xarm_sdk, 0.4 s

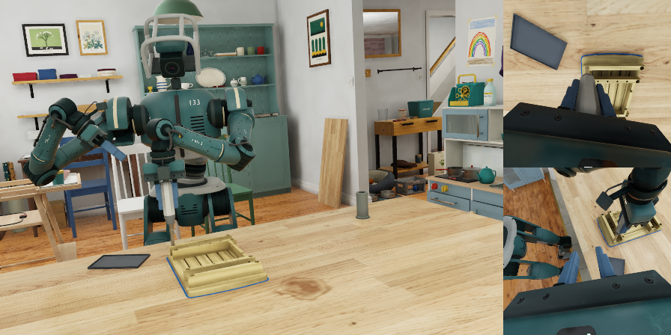R 376 -171 293, 0 70 -71, 99 8 8, 32. L 504 -38 161, 1 0 -100, 0 100 0, 30. Base. Camera 1742 62 447, -98 11 -16, 13 99 -8
right.set_servo_cartesian([375.6, -171.4, 292.9, 173.5, -44.4, 98.9])
right.set_gripper_position(245)
left.set_servo_cartesian([503.7, -38.0, 160.6, 179.9, 0.4, 179.8])
left.set_gripper_position(233)
base.move(0.0, 0.0, 0.0)

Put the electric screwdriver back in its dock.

right.set_servo_cartesian([375.0, -171.5, 293.0, 173.5, -44.4, 99.0])
left.set_servo_cartesian([502.8, -38.6, 191.0, 180.0, 0.3, 179.7])
left.set_gripper_position(7)
base.move(-0.1, 0.1, 0.0)
